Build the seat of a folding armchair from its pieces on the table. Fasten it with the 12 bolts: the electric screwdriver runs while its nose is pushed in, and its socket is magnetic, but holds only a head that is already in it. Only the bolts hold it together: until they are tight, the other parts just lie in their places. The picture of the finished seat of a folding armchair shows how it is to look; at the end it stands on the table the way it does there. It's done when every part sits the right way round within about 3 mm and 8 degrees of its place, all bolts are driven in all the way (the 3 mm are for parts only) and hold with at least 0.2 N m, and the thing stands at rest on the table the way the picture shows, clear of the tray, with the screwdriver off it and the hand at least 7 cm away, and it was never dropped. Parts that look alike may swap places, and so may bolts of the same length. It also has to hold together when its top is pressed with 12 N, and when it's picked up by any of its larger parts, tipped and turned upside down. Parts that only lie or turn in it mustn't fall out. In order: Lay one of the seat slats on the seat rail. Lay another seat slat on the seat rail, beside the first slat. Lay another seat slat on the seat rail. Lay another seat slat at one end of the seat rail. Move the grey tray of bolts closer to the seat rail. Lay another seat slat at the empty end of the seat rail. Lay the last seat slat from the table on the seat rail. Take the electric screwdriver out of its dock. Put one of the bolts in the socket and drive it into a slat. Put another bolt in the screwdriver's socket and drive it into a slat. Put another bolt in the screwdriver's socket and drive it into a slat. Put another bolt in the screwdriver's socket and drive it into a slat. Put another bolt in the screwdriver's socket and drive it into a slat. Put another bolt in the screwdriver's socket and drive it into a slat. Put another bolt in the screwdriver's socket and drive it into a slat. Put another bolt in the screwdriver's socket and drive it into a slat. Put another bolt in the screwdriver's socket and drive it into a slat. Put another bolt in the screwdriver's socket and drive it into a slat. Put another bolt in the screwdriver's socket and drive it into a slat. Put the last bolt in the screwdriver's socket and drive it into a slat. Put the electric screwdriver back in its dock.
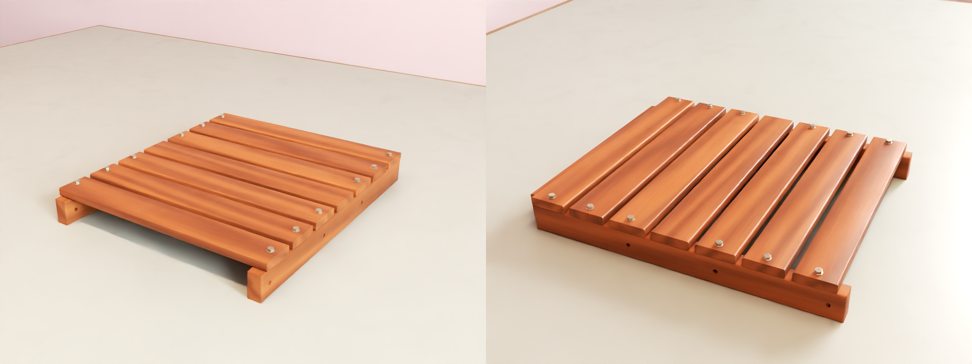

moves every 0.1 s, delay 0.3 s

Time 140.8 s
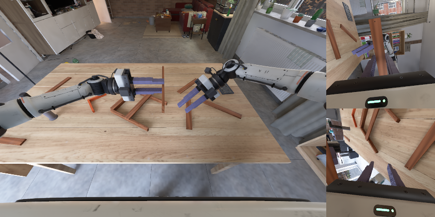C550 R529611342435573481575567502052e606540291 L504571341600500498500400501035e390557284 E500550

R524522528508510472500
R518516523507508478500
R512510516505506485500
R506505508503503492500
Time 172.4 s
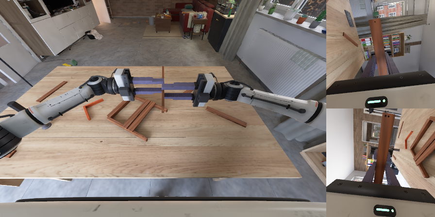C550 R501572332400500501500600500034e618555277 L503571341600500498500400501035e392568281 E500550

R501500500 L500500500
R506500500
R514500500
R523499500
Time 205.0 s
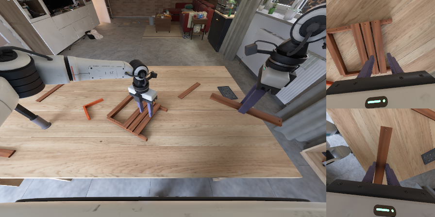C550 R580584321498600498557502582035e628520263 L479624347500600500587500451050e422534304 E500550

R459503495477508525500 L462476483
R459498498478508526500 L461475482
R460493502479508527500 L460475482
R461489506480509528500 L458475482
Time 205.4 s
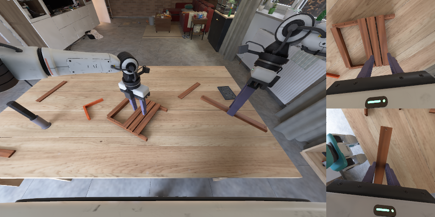C550 R567588319471592474558538572034e624523271 L470615343500600500587500451050e411528300 E500550

R463485510481510528500 L458475482e467489471
R467483515481511527500 L459474482
R471482520481513527500 L460472481
R475481523482514528500 L462473482
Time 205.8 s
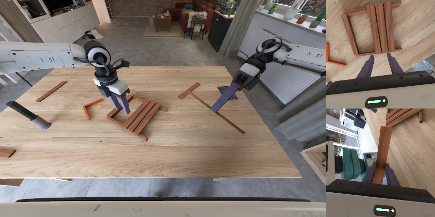C550 R549585320434560454540579546034e619533280 L452604335500600501587500451050e394522289 E500550

R479480527483514527500 L465475484
R483483526485513523500 L470479486
R488487521489510517500 L477484490
R493491514494506511500 L485490493
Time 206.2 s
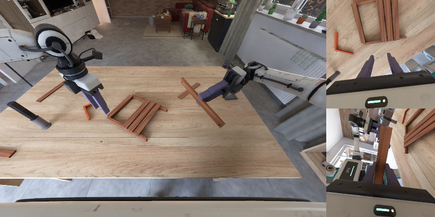C550 R537579327412519457512597520034e612548285 L436594328500600501587500451050e380520274 E500550

hold
R499499501499501501500
L500500500
hold
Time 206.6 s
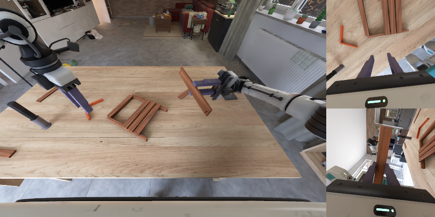C550 R531572337406482473481598501034e607558287 L424585323500600500587500451050e374521266 E500550

hold
hold
hold
hold
hold
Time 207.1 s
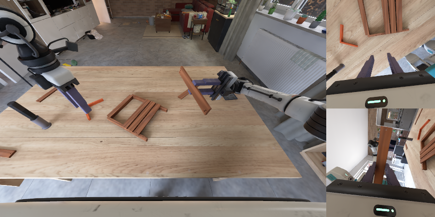C550 R530572338406480474480598500034e608558286 L423585323500600500587500451050e374521266 E500550

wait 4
R500500499
R503503494503497496500e502491502
R508507487507494490500
R512511478512489484500
R517516470516485478500
R523519471519485475500
R528519474520485475500
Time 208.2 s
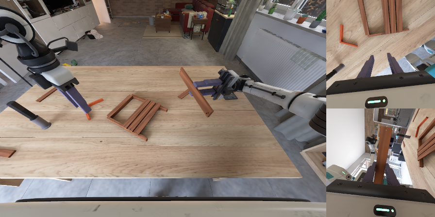C550 R532573335406489469487599504034e609554286 L423584323500600500587500451050e375521266 E500550

R532518478521485474500
R534517483522486474500
R536515489522487474500
R538512495523488475500e512472484
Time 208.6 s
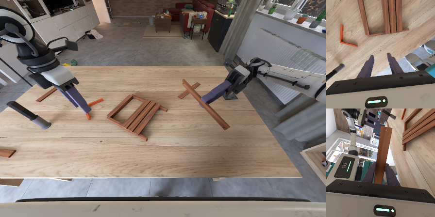C550 R541581322418532452518593531034e615541284 L423584323500600500587500451050e374521266 E500550

R540507500524489475500
R540502503524489476500
R540498506524490477500
R539494509524491478500
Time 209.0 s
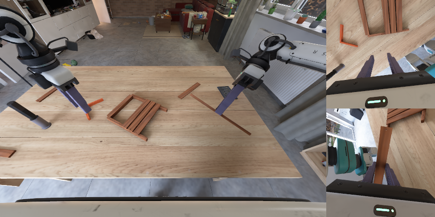C550 R558587317450575458541564565034e621529277 L423584323500600500587500451050e374521266 E500550

R531493510520493482500
R521494508514496487500
R511496505507498493500
R504498502502499498500
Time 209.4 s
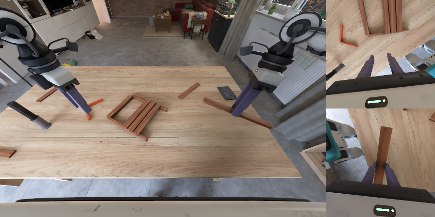C550 R575587320487598486545518588034e627522266 L423585323500600500587500451050e374521266 E500550

R500500500
R499501499500500500500
hold
R500500500
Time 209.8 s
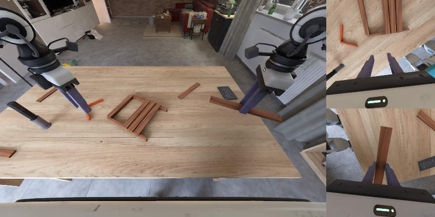C550 R581585322499600500542500591034e629521263 L423585323500600500587500451050e374521266 E500550

B500500502
R498500502500499500500 L498500498 B500500508
R493500504500498500500 L494500495500498500500 B500500516
R488499507500497500500 L489500492500497500500 B500500526
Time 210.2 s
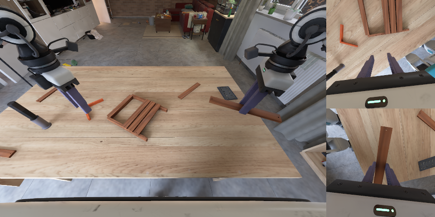C550 R581585322500600500542500591034e629521263 L423585323500600500587500451050e374521266 E500550

R486499510500497500500e490493512 L486500490500497500500 B500500535
R485500510500496500500 L486500489500496500500e493504484 B500500543
R486499509501496500500 L487500489500496500500 B500500550
R487499509501497500500 L488500490500496500500 B500500557
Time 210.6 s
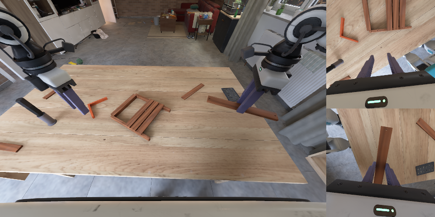C550 R579585323499600500540501592034e626521267 L422585321499600500588500452050e372522261 E500550

R487500508500497500500 L488500490499497500500 B500500563
R488500507500497500500 L489500491499497500500 B500500569
R489500506501497500500 L491500492500497500500 B500500573
R491499505501498500500 L493500493500498500500 B500500576
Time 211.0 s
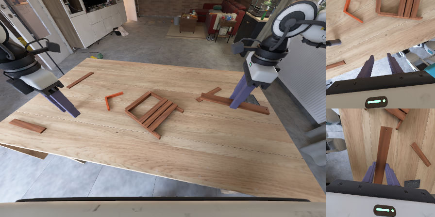C550 R573583327499600500535500594034e621517274 L416583317499600500590500457050e369523253 E500550

R493499504500498500500 L494500494500499500500 B500500578
R495500503 L496500496500499500500 B500500579
L498500498 B500500579
R499500500501500500500 B500500577
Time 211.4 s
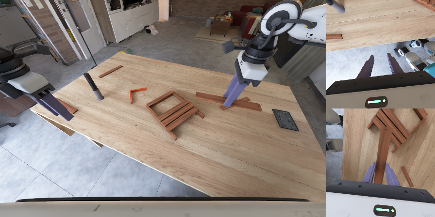C550 R568583331499600500531500595034e617516279 L411583313500600500592500461050e366525248 E500550

R501500499 B500500575
R503500499 L502500501 B500500572
R505500498500501500500 L504500503500501501500 B500500568
R506500496500502500500 L505500505500502501500 B500500563
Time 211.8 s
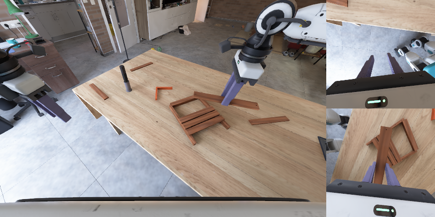C550 R566583332500600500529500596034e618516277 L410583311500600500593500462050e367526250 E500550

R508500495500502500500 L507499506500502500500 B500500557
R510500494500502500500 L508499507500502500500 B500500550
R511500494500503500500 L510500509500503500500 B500500542
R513500493500503500500 L511500510500503500500 B500500534
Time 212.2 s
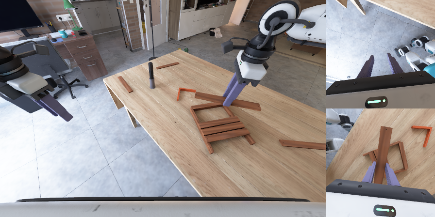C550 R568583331500600500531500595034e619517275 L411584313499600500592501461050e368525252 E500550

R514500491500503501500 L512500511500503500500 B500500525
R514499490500504501500 L513500511500504500500 B500500516
R515500490500504500500e509500487 L514500511500504500500 B500500508
R514500491499504500500 L514500510500504500500
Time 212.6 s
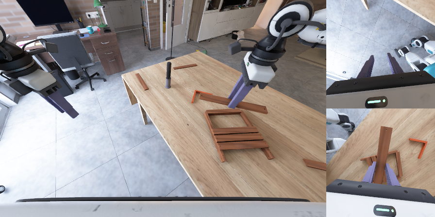C550 R573583328500600500534500594034e623518271 L415583316500600500591500457050e370523257 E500550

R511500492499503500500 L512500508500503500500
R508500494500502500500 L507500506500502500500
R504500497 L504500503
L501500501
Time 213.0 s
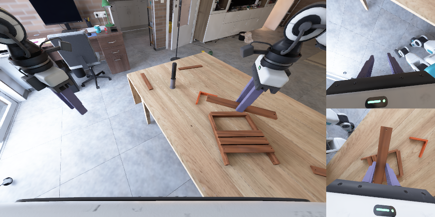C550 R579584323499600500540501592034e627519265 L421584321500600500588500452050e373521264 E500550

R500500500
hold
hold
hold
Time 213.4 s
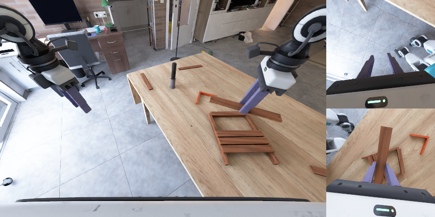C550 R581584322499600500542500591034e629520263 L424584323500600499587500450050e375520266 E500550

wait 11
R501500500500501500500
R503504501500507500500
R505508502499514499500
R508513503498523499500
R510516505498530499500
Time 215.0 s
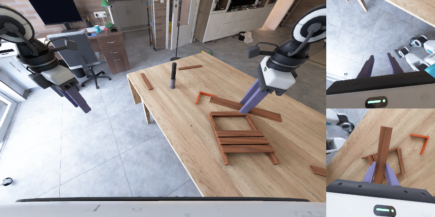C550 R581584322499600500542500591034e629520263 L423584323500600500587500451050e375520266 E500550

R511518505498534498500
R511518505498535498500
R511518505499535498500e499501503
R511518505499535498500
